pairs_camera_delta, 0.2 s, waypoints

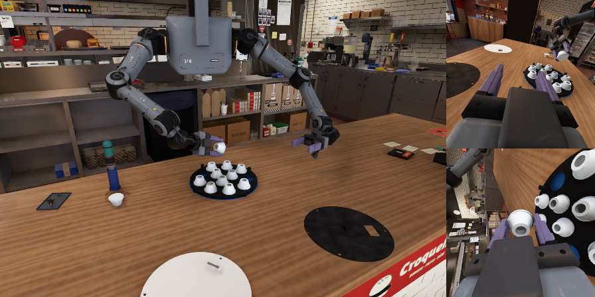R -18 -4 1162, 74 14 65, -3 98 -18, 54. L 337 -11 1144, -79 23 -57, -62 -30 73, 72. Base. Camera 597, 0 -92 -38

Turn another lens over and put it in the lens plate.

R: position x=-8 y=+4 z=+4 rotation rx=-6.6 ry=-6.6 rz=+0.3 grip=-16 | L: position x=+25 y=+3 z=-1 rotation rx=+0.0 ry=-2.8 rz=-1.1 grip=+1 | base forward=+0 left=+0 turn_left=+0.0
